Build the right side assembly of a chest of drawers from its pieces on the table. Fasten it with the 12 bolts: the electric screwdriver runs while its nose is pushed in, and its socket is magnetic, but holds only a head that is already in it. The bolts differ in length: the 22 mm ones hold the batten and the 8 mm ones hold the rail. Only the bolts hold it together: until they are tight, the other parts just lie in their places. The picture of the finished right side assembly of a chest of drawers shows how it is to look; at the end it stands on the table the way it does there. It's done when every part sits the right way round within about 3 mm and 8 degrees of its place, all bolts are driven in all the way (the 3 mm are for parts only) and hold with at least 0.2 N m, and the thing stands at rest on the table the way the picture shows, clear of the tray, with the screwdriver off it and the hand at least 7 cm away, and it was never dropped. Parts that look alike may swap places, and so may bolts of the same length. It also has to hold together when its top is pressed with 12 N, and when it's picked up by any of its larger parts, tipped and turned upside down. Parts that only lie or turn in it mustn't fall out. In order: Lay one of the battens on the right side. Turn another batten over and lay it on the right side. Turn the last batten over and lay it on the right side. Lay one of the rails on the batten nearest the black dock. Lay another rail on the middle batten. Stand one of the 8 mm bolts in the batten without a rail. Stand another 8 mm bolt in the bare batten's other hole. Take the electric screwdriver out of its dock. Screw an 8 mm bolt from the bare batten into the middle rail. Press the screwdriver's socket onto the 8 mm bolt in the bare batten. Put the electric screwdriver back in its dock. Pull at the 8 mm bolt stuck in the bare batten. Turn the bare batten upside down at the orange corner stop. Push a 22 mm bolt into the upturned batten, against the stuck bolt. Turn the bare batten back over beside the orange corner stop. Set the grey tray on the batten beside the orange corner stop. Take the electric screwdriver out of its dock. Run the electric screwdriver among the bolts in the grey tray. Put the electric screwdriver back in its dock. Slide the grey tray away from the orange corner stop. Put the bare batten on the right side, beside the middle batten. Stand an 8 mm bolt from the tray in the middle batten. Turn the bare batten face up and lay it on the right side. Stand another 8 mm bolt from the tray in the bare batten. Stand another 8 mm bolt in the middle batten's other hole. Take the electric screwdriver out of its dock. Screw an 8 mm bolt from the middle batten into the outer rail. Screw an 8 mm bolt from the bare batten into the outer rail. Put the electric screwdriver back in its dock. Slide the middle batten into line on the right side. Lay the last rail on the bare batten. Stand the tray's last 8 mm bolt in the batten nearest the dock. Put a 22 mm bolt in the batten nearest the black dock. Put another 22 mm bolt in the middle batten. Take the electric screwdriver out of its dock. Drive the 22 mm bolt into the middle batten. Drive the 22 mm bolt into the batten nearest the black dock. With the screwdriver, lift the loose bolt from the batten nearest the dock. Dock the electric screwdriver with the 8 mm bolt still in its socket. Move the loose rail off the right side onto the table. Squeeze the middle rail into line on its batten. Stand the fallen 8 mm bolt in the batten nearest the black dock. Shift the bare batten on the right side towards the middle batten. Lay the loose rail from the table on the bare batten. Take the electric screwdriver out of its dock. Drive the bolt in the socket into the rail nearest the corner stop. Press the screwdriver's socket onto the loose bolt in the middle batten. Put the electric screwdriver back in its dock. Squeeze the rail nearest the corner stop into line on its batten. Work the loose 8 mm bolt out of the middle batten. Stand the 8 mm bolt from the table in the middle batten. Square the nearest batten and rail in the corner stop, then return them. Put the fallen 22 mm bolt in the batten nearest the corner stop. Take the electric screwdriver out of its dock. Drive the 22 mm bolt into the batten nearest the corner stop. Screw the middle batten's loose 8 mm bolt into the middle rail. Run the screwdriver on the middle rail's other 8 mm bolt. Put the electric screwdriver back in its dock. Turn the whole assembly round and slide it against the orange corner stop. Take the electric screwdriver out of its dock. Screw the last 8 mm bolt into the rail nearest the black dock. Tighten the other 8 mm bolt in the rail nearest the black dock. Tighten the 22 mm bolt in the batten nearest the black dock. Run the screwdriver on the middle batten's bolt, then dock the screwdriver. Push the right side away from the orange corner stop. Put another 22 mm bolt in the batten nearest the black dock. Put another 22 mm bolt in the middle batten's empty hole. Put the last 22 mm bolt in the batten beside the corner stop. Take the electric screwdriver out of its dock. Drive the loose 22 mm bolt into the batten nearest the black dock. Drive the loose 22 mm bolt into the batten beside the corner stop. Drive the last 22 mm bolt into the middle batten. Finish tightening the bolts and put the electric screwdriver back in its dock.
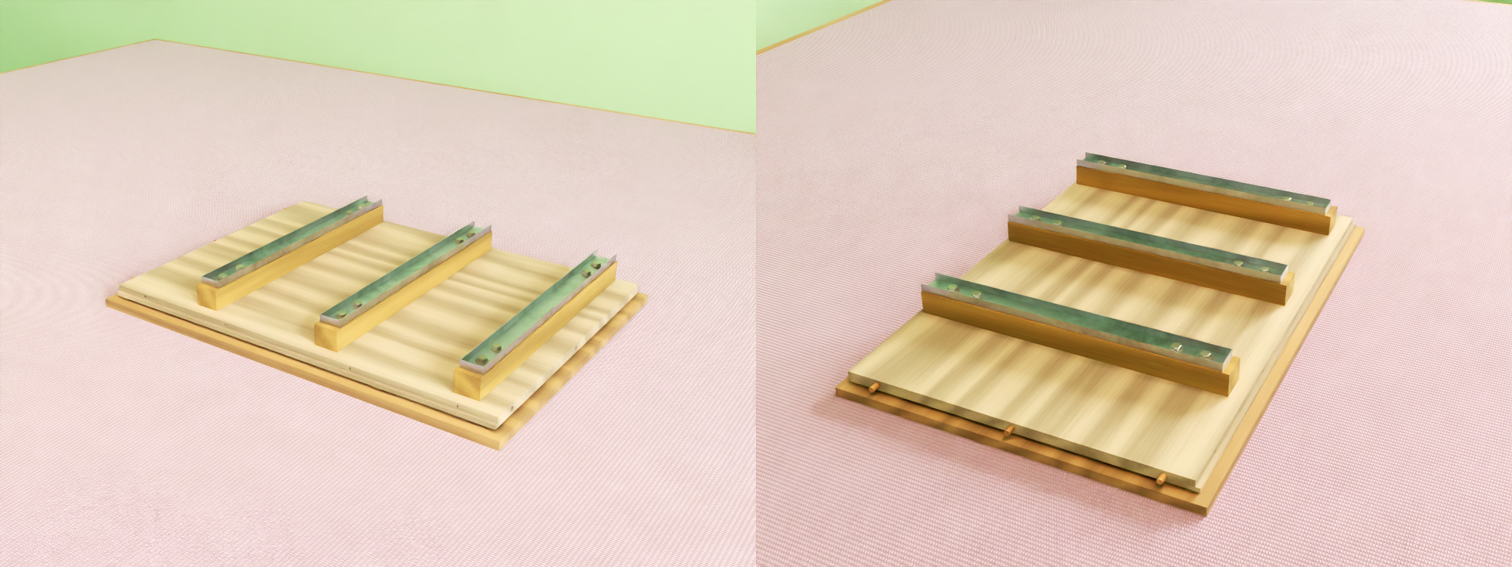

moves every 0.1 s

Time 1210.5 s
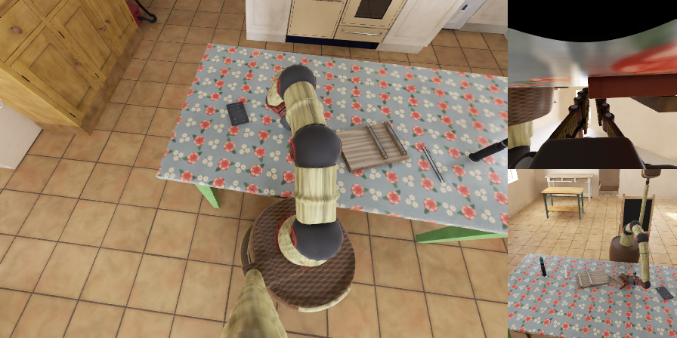C567 R570710379566528430573499569012e531607363

hold
hold
R500499499
hold
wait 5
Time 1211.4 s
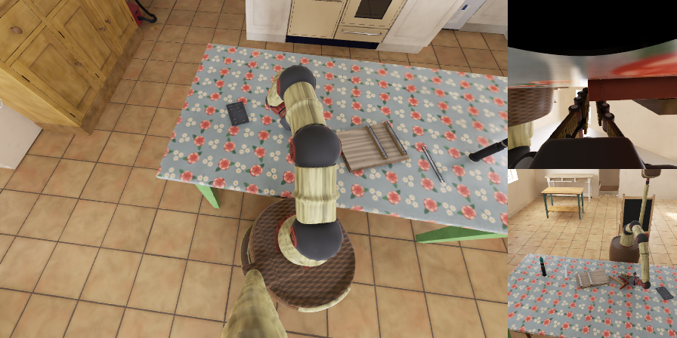C567 R570710379566528430573499569012e531607363

hold
hold
hold
hold
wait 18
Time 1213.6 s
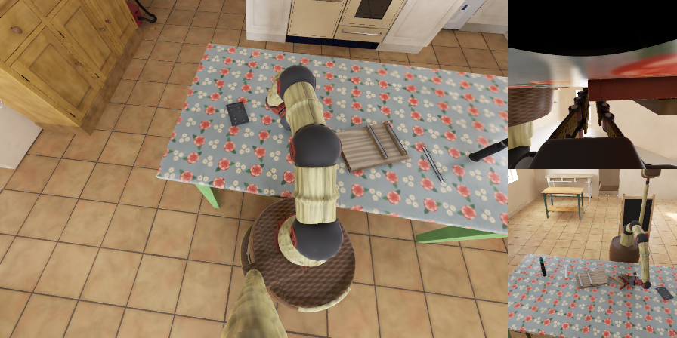C567 R570710379566528430573499569012e531607363

hold
hold
hold
R500499499501500500488
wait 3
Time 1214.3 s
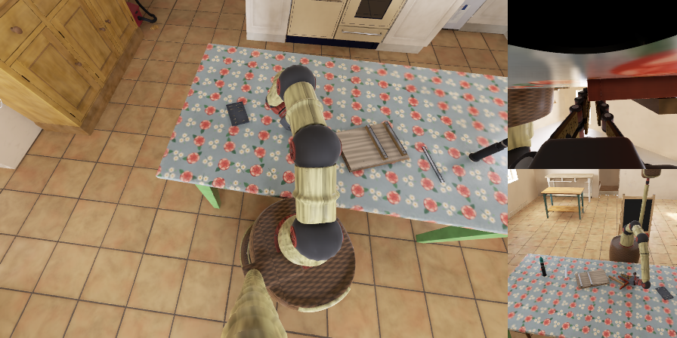C567 R570710379566528430573499569007e531607363

hold
hold
hold
hold
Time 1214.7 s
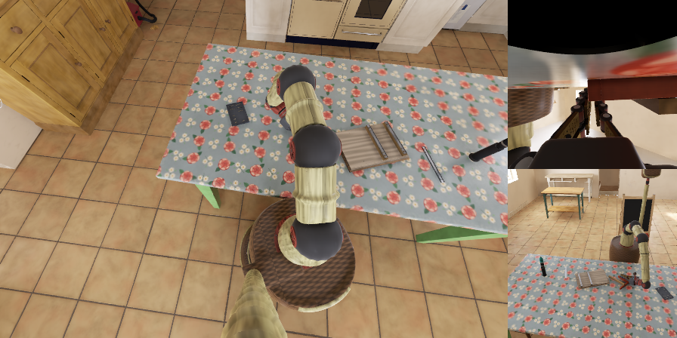C567 R570710379566528430573499569006e531607363

hold
hold
hold
hold
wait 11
